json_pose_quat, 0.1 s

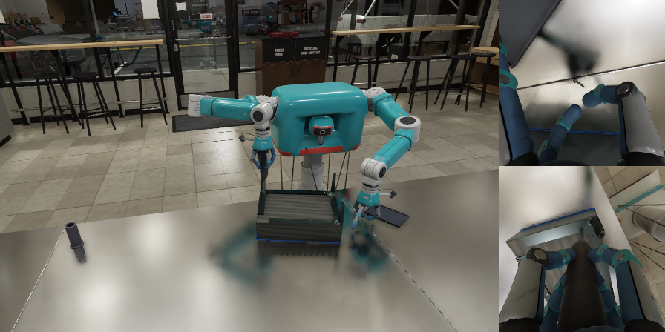R 352 -329 219, 1 3 -100, -25 97 2, 25, tips 0 -19 122, 18 0 122, 0 20 122, -19 0 122. L 531 34 40, 0 0 -100, 82 58 0, 7, tips 0 10 111, 96 0 109, 0 -10 111, -95 0 110. Base. Camera 1484 -544 793, -89 12 -45, 15 99 -3
{"right": {"position": [0.352, -0.329, 0.219], "rotation": [0.007, -0.127, 0.992, 0.012], "gripper": 0.025, "thumb": [0.000, -0.019, 0.122], "index": [0.018, 0.000, 0.122], "middle": [0.000, 0.020, 0.122], "ring": [-0.019, 0.000, 0.122]}, "left": {"position": [0.531, 0.034, 0.040], "rotation": [0.001, -0.459, -0.888, 0.001], "gripper": 0.007, "thumb": [0.000, 0.010, 0.111], "index": [0.096, 0.000, 0.109], "middle": [0.000, -0.010, 0.111], "ring": [-0.095, 0.000, 0.110]}, "base": [0.000, 0.000, 0.000]}

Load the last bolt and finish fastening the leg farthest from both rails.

{"right": {"position": [0.352, -0.330, 0.212], "rotation": [0.004, -0.127, 0.992, 0.014], "gripper": 0.010, "thumb": [0.000, 0.006, 0.106], "index": [-0.016, 0.002, 0.098], "middle": [0.002, -0.015, 0.097], "ring": [0.016, 0.001, 0.096]}, "left": {"position": [0.530, 0.035, 0.025], "rotation": [0.001, -0.456, -0.890, 0.001], "index": [0.095, 0.000, 0.109], "ring": [-0.097, 0.000, 0.108]}}
